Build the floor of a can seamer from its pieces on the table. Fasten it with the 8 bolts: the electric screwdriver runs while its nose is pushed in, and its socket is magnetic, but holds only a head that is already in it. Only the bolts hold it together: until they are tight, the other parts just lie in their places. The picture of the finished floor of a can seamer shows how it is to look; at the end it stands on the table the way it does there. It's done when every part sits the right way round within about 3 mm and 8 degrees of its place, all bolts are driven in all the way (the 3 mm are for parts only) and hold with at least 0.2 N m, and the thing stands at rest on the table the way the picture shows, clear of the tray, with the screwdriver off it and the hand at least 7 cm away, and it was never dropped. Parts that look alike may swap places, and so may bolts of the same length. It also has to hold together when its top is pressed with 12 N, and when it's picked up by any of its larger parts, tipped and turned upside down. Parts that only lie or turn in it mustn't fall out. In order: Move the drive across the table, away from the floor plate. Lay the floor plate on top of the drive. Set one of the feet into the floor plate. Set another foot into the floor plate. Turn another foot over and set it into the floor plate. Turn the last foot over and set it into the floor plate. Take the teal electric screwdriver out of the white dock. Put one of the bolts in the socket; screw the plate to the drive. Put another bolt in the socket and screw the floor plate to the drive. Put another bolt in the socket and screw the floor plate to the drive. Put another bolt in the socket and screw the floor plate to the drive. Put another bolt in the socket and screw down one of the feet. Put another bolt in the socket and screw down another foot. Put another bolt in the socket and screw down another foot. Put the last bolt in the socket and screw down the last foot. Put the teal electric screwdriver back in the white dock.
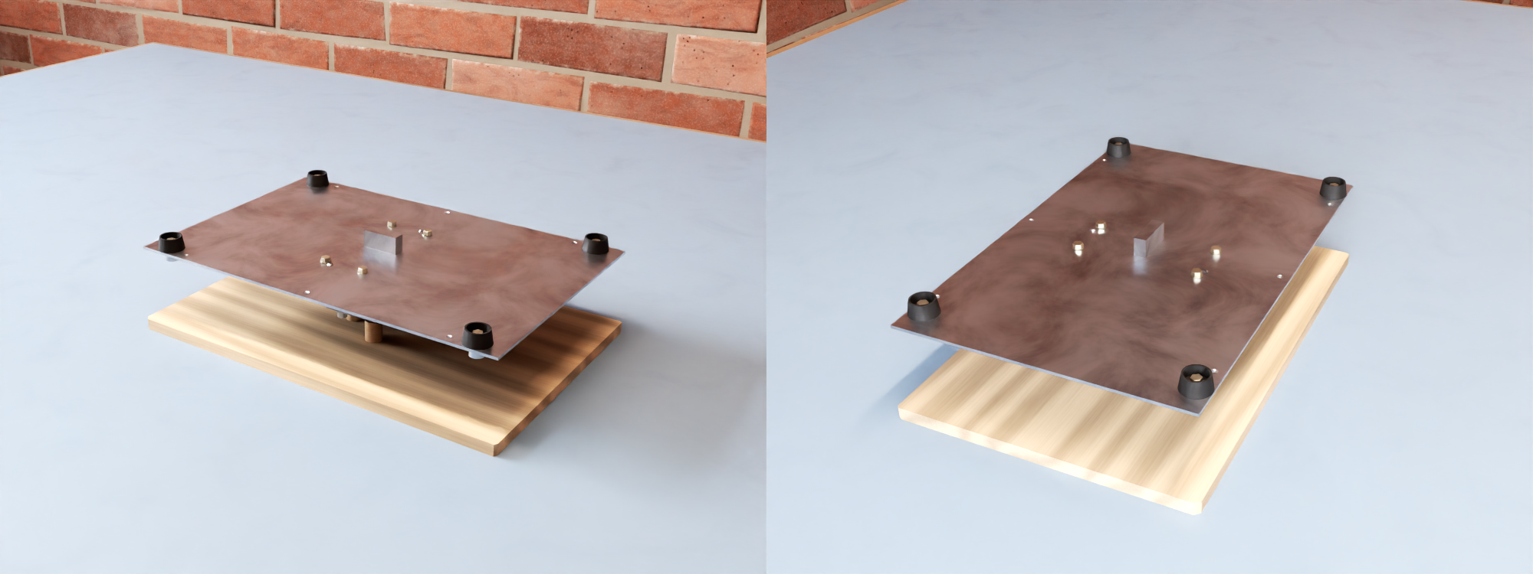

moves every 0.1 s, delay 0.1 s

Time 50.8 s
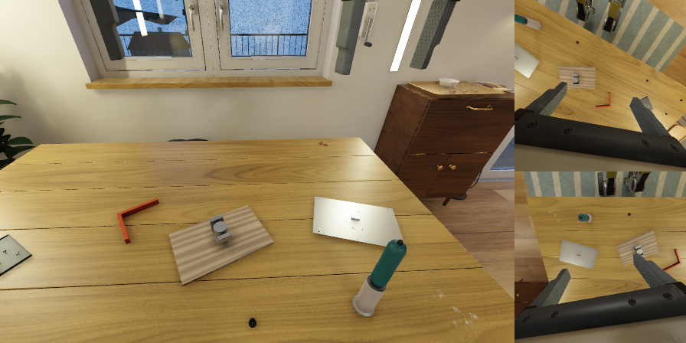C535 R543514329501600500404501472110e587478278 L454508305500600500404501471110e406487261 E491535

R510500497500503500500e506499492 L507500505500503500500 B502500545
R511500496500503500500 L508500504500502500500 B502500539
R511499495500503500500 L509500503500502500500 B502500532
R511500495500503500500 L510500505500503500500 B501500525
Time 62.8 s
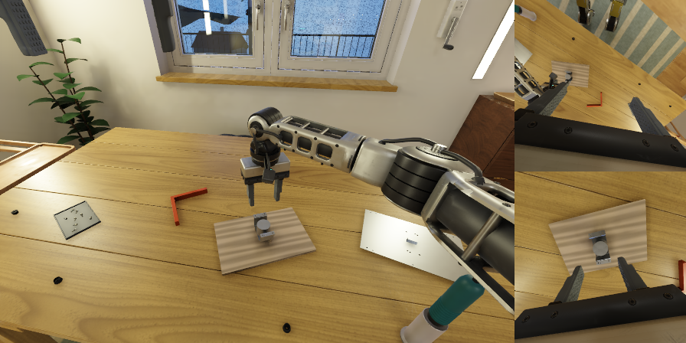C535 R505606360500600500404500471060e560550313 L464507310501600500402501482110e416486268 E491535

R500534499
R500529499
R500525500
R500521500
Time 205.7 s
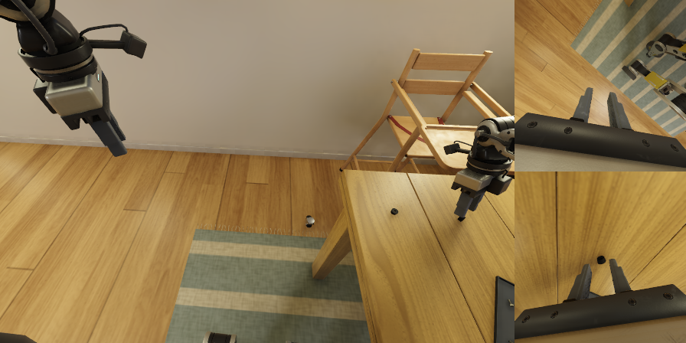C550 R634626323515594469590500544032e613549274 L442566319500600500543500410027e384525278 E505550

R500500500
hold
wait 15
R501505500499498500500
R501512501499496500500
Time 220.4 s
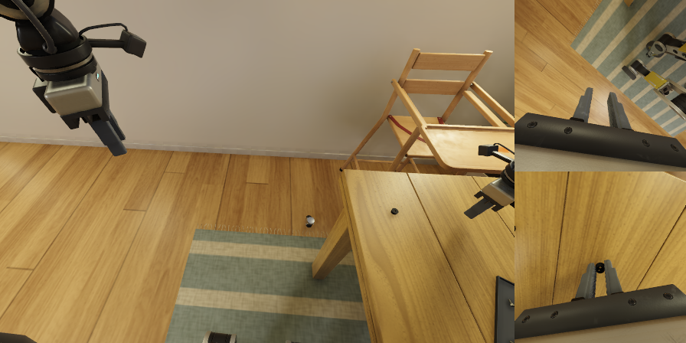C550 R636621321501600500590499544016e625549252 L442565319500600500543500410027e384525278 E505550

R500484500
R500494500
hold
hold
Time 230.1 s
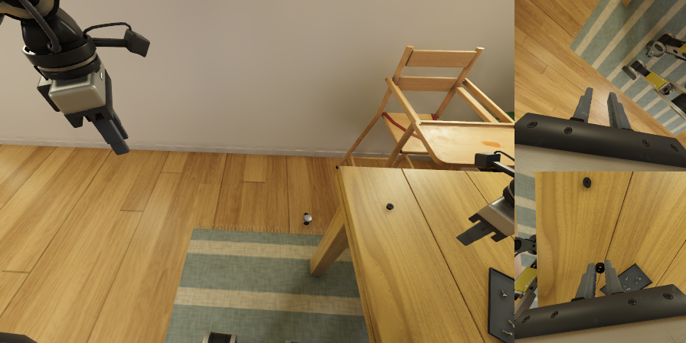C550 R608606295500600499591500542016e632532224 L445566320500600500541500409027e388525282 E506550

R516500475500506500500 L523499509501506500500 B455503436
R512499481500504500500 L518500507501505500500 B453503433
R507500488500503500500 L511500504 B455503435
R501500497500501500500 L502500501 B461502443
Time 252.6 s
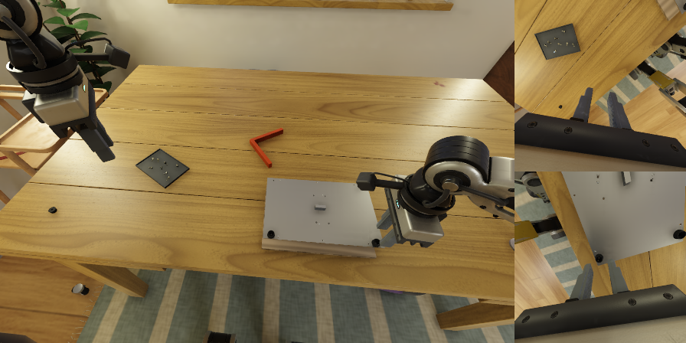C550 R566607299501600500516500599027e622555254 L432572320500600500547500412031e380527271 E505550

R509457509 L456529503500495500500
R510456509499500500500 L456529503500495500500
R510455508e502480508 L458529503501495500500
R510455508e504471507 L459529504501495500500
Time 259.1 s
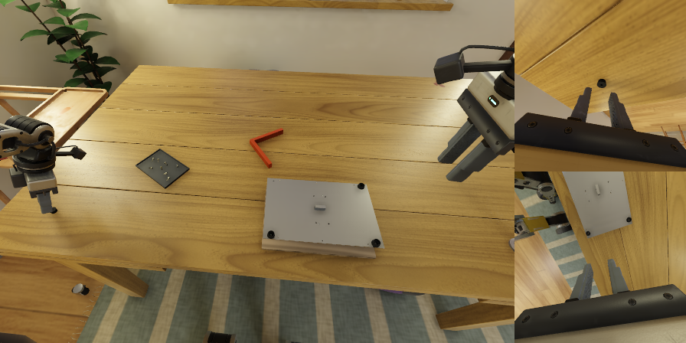C550 R576566307500600500516500599027e625533259 L361626324462587468567501426031e385542277 E505550

L501502500485502515500
L500500500492501509500
hold
L500500500
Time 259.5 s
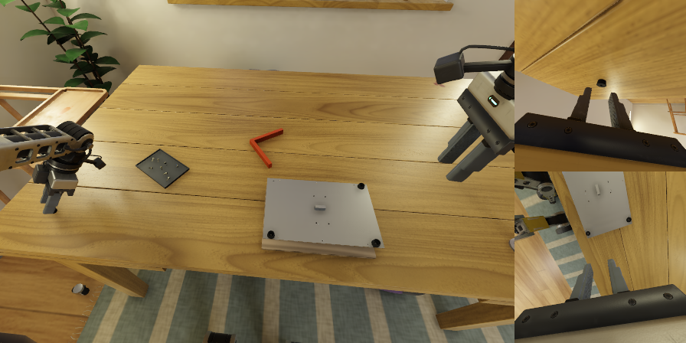C550 R576566307500600500516500599027e625533259 L361627324446570454565500424031e397549289 E505550

hold
hold
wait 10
L500502500
L499505500
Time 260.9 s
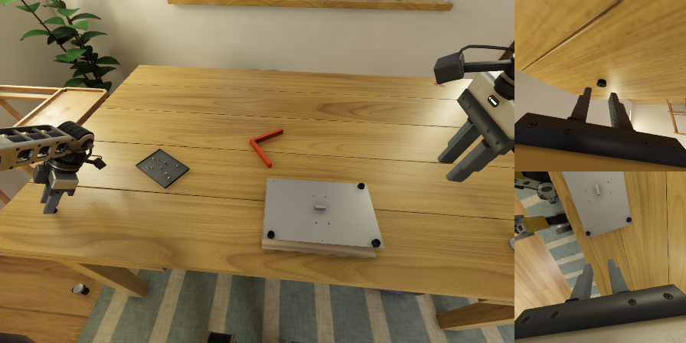C550 R576566307500600500516501599027e625533259 L362627324446571454565500424031e397549289 E505550

L499507500
L499508500500499500500
L500508500
L500507501
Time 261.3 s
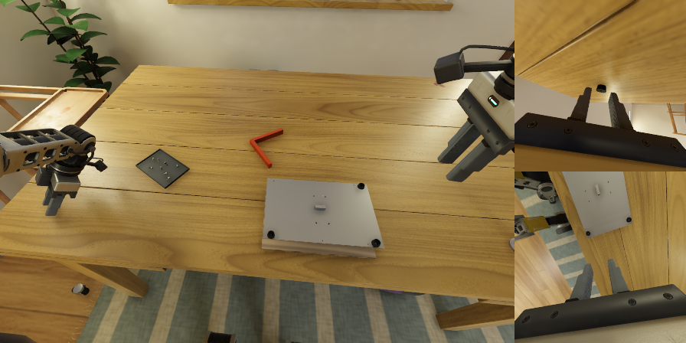C550 R576566307500600500516501599027e625533259 L361631324447571454566500425031e399551290 E505550

hold
L501501500500500500469
hold
hold
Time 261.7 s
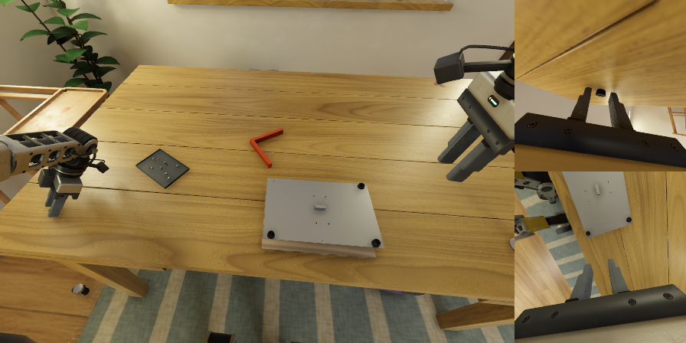C550 R576566307500600500516500599027e625533259 L362631324446571454566500425016e400552291 E505550

hold
hold
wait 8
L500500500505499498500
L500499501512498495500
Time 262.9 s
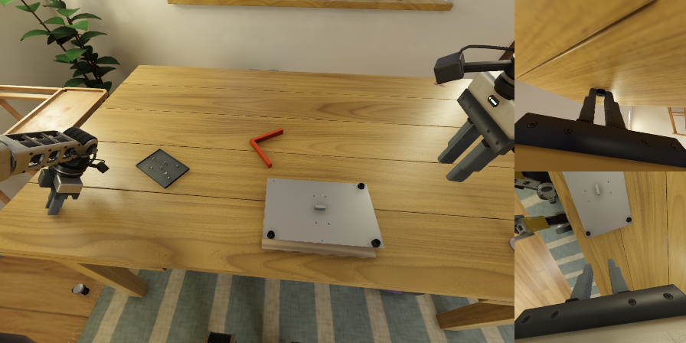C550 R576566307500600500516501599027e625533259 L361631324447571454566501425015e398551289 E505550

L500498502520495491500
L501497501526492487500
L501497500529490484500
L500497500530490482500
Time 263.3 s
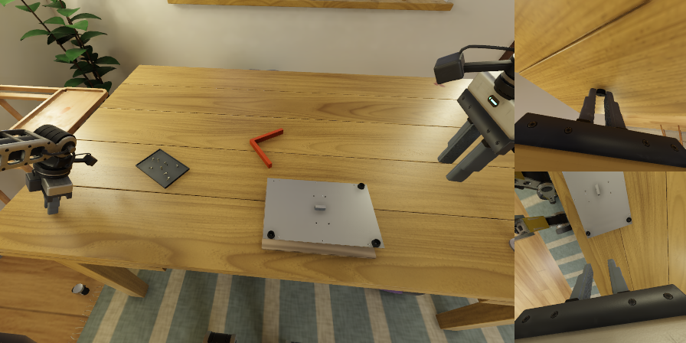C550 R576566307500600499516501599027e625533259 L362630325462589476573514433015e383542274 E505550

L500498500530489480500
L500498500528488478500
L500498499525489478500
L500500498522490478500
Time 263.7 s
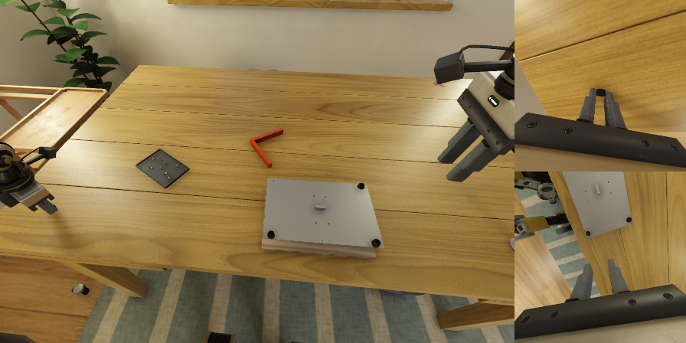C550 R576566307500600500516501599027e625533260 L362629325487599509586516451015e376537259 E505550

L499501498519492481500
L498500499515493485500
L498500499509496490500
L499500500504498495500
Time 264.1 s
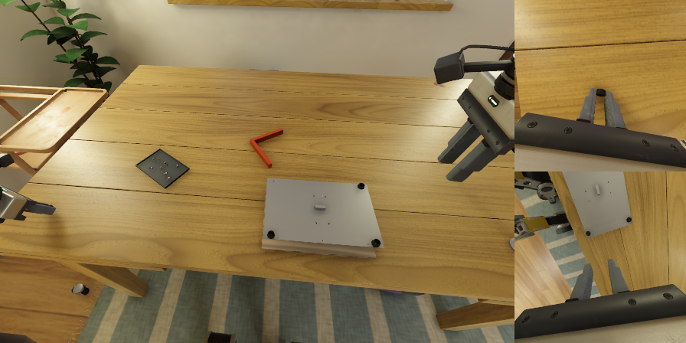C550 R576566307500600500516501599027e625533259 L362629324512592538594502466015e373534250 E505550

hold
hold
hold
hold
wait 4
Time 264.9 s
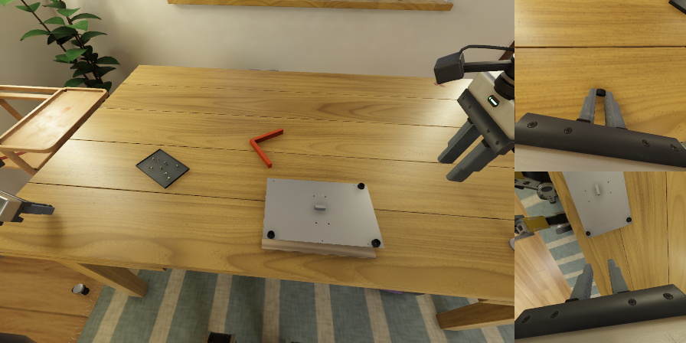C550 R576566307500600500516501599027e625533259 L361629324514590540594500467015e373534250 E505550

L500501500
L500504500
L501506500
L500505500
L500503500
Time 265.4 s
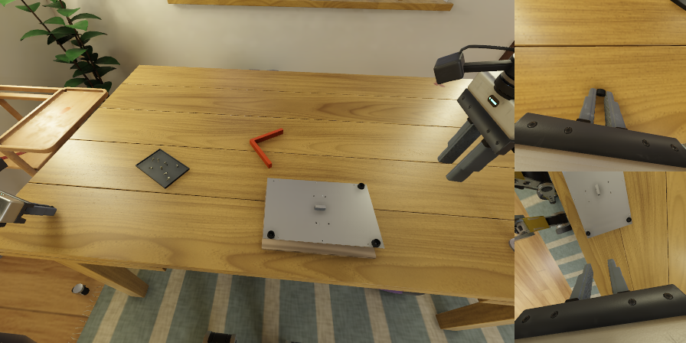C550 R576566307500600500516501599027e625533259 L362631324514590540594500467015e374535251 E505550

L500502500
hold
L500501500
L500501500500500500516
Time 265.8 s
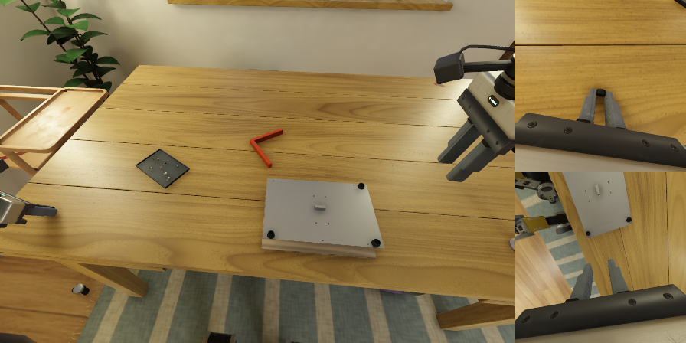C550 R576566307500600500516501599027e625533259 L362631324514590540594500467015e374535251 E505550

hold
hold
hold
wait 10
L500497500
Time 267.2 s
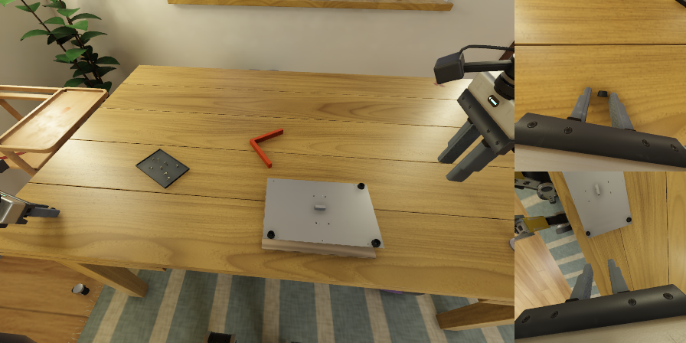C550 R576566307500600500516501599027e625533259 L362632324514590540594500467031e374535251 E505550

L500489500
L500485501497500501500
L501489502488501504500
L502495503480501507500
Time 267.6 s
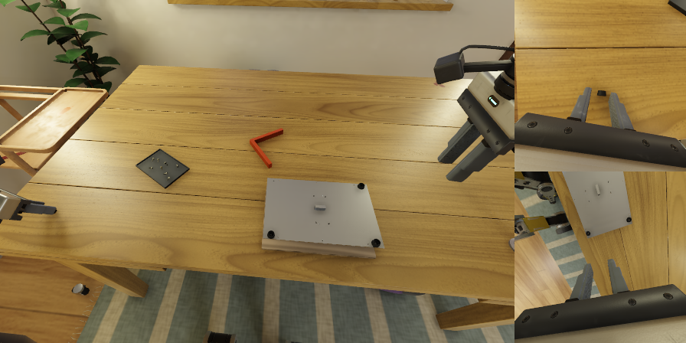C550 R576566307500600500516500599027e625534260 L362627325512594533594500466031e373534251 E505550

L501499504473500510500
L501499504469499512500
L501499504469499513500
L501498503472500511500
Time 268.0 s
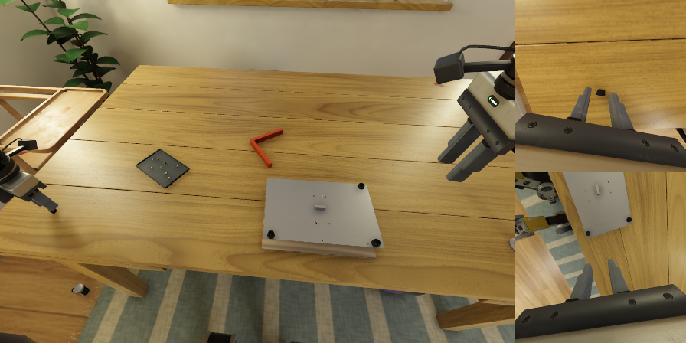C550 R576566307500600500516500599027e625533259 L362627326499600497594500467031e377538262 E505550

L502498502477500508500
L502498501484500506500
hold
hold
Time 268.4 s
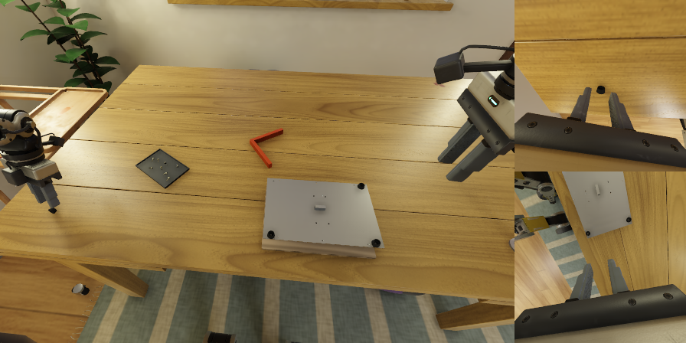C550 R576566307500600500516501599027e625533259 L363626327489594468594500467031e388545281 E505550

hold
hold
hold
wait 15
L500504500499497500500
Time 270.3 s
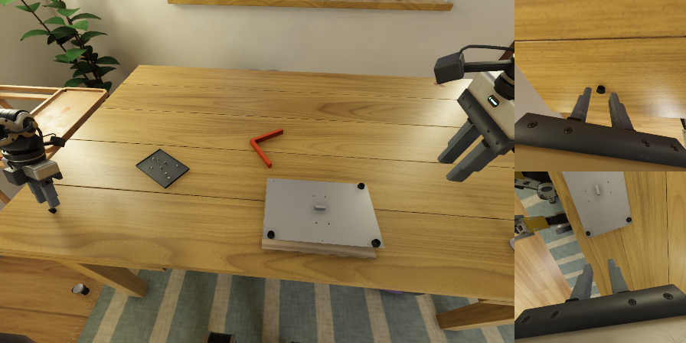C550 R576566307500600500516501599027e625533259 L363626327489594468594500467031e388545281 E505550

L500511500499492500500
L501514500500492500500
L500512500
L500508499
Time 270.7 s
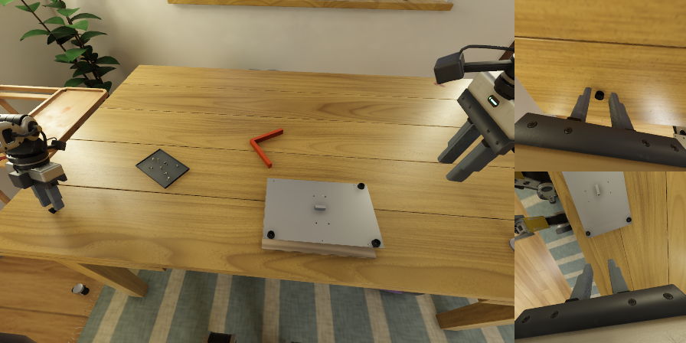C550 R576566307500600500516501599027e625533259 L363631326492594466597500476031e392549284 E505550

L500506500500500500500
hold
L500501500500500500468
hold
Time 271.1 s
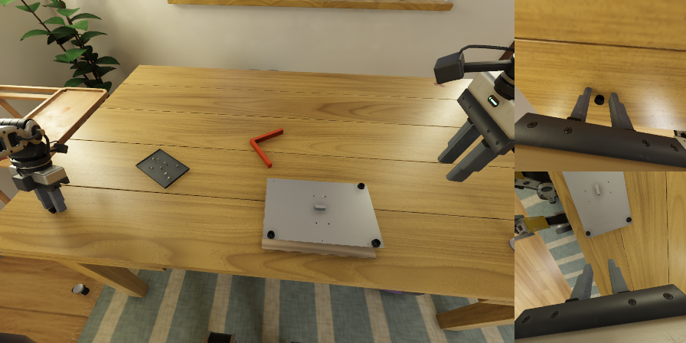C550 R576566307500600500516501599027e625533259 L363632326492594466597500476030e393550285 E505550

hold
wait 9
L500500501501500500500
L501499502506500498500
L501498502513500495500
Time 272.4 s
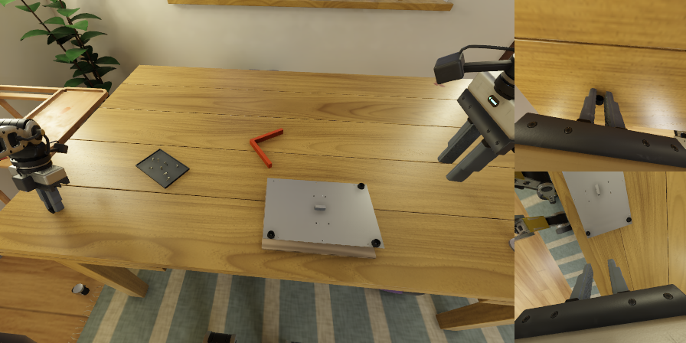C550 R576566307500600499516501599027e625533259 L363632327492594468597500475015e391549283 E505550

L501496502521501492500
L501495501526502490500
L501495500530502489500
L501495500531502488500
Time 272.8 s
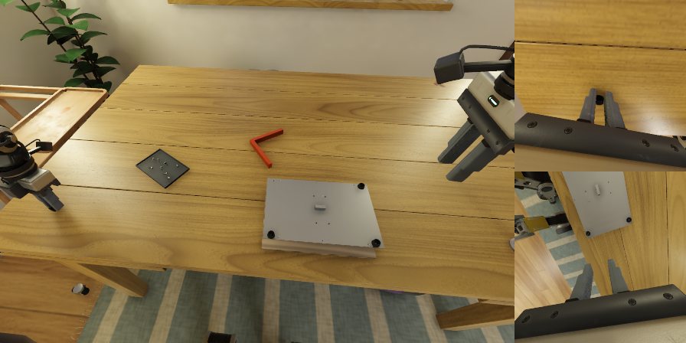C550 R576566307500600500516501599027e625533259 L363631327503600500596497473015e378541263 E505550

L500495499528501490500
L500496499525501491500
L500497499523501493500
L499498499519501494500
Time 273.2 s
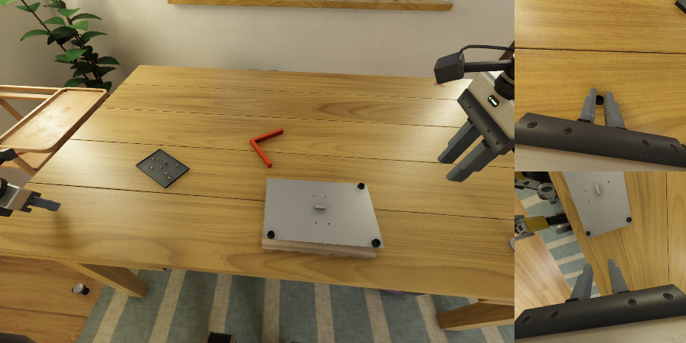C550 R576566307500600499516501599027e625533259 L364629327516591539595496470014e374535250 E505550

L499499498516500495500
L499499499515500496500
L499499499515501496500
L499499499517501495500
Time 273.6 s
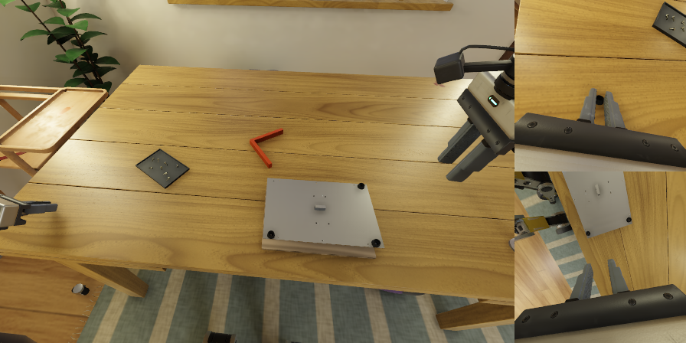C550 R576566307500600500516501599027e625533259 L363628326522577559595497468014e373534248 E505550

L499499499518500494500
L499499499519500495500e502516499
L499498499518500496500
L498499498516500496500
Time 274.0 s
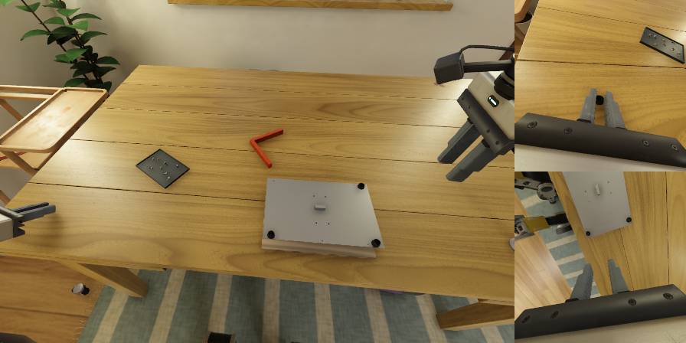C550 R576566307500600500516500599027e625534259 L363628325528558576594498467014e374540248 E505550

L499499500511500497500
hold
L500500500
hold
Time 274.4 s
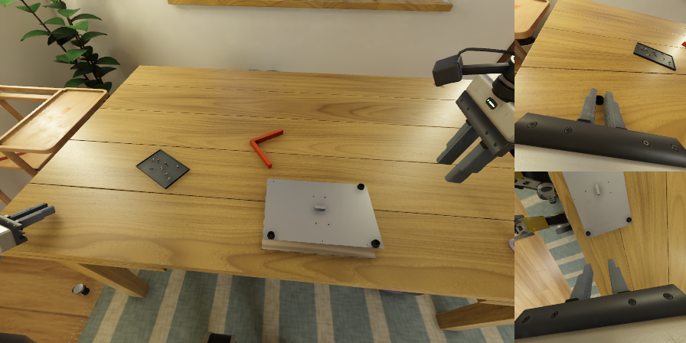C550 R576566307500600500516501599027e625534259 L362628325529547583594500467014e375544248 E505550

hold
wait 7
L500502499
L500505499
L500506499
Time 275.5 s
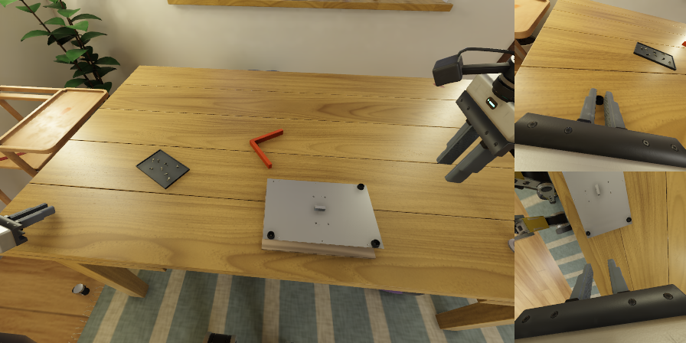C550 R576566307500600500516501599027e625534259 L362629325529547583594500467014e375545248 E505550

L500504500
L500502500
L500502500
hold
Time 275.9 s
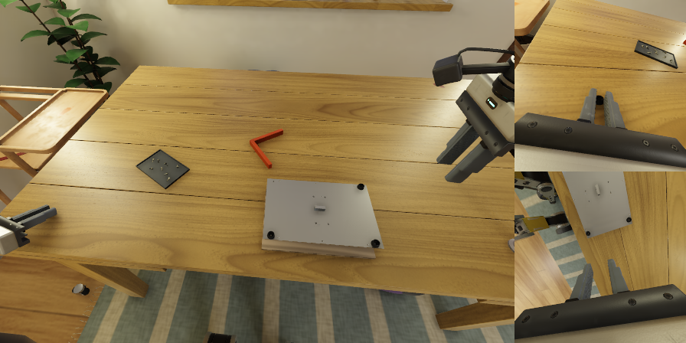C550 R576566307500600500516500599027e625534259 L362630325529547583594500467014e375546248 E505550

L500501500500500500517
hold
hold
hold
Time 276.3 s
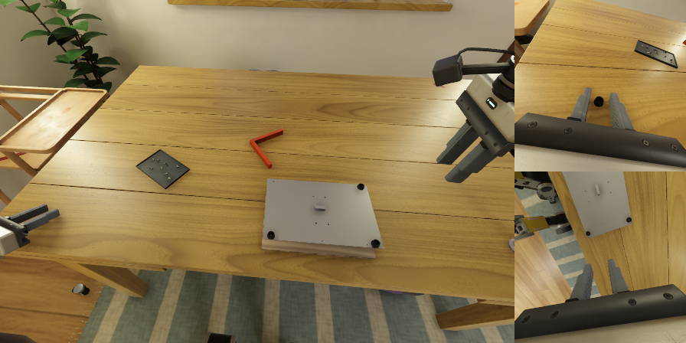C550 R576566307500600500516501599027e625534259 L363630325529547583594500467031e375547248 E505550

hold
hold
hold
Le499502494
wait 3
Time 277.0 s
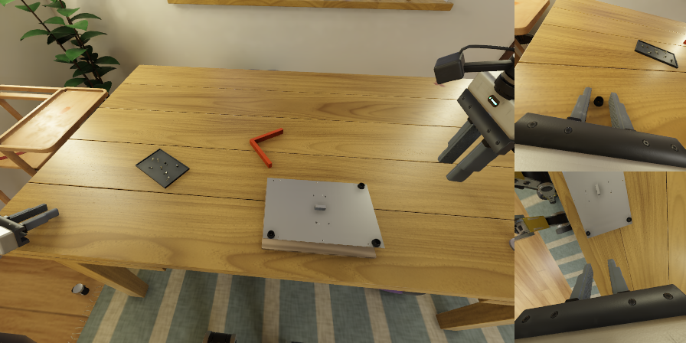C550 R576565307500600500516501599027e625533260 L363629325529547583594500467031e375546247 E505550

hold
L500500500
L500493500
L499484499499500501500
R500500500 L499483498490500504500
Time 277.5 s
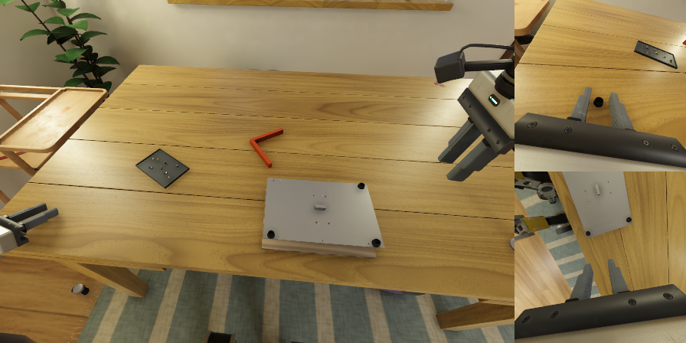C550 R576565307500600500516501599027e625533259 L363627325529547583594500467031e374542246 E505550

L499487497480500507500
L499490497476500508500
L499492497478500508500
L499493497479500508500e501477506
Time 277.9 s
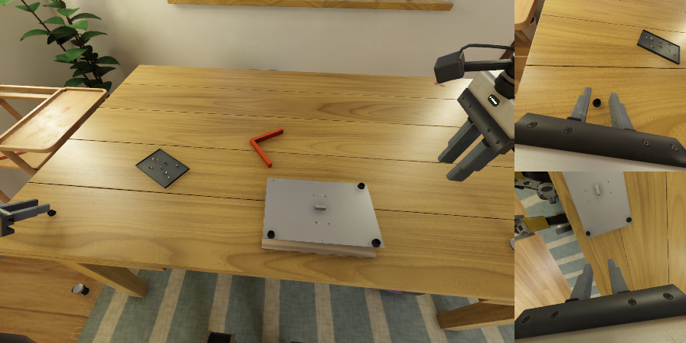C550 R576565307500600499516501599027e625533260 L362622324524571567594500467031e373527246 E505550

L500496499480500507500
L501498501481500507500e504487516
L500499502482500507500
L500499502482500507500
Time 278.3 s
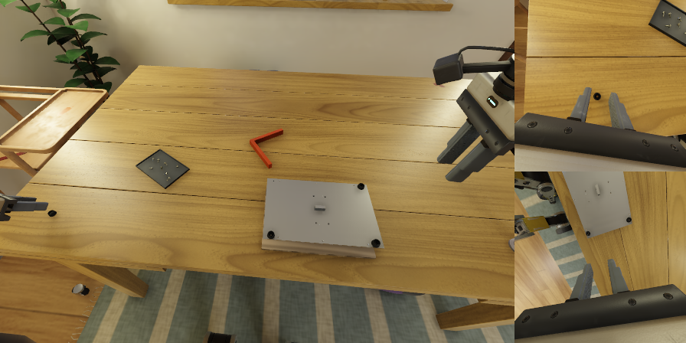C550 R576565307500600500516501599027e625533260 L362620324516587547594500467031e374522250 E505550

L500500502480500507500
L500503501478500508500
L501505500479500508500
L500506499483500506500
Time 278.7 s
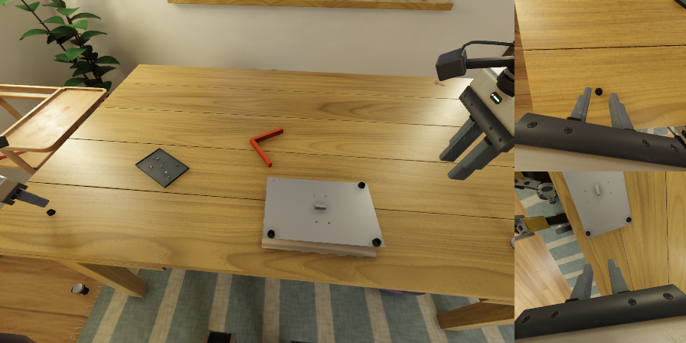C550 R576565307500600500516500599027e625533260 L362620325506598519594500466031e379516267 E505550

L499506498488500504500
L499503498494500502500
hold
hold
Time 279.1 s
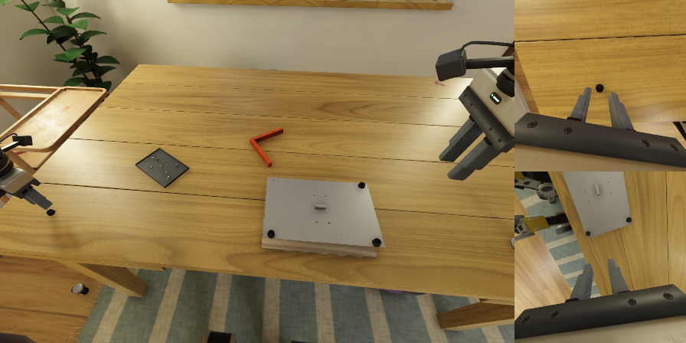C550 R576565307500600500516501599027e625533260 L362622324500600500594500466031e385516278 E505550

L500500500
hold
hold
L500500500
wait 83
R500502500 L500502500
R500509500 L500509500
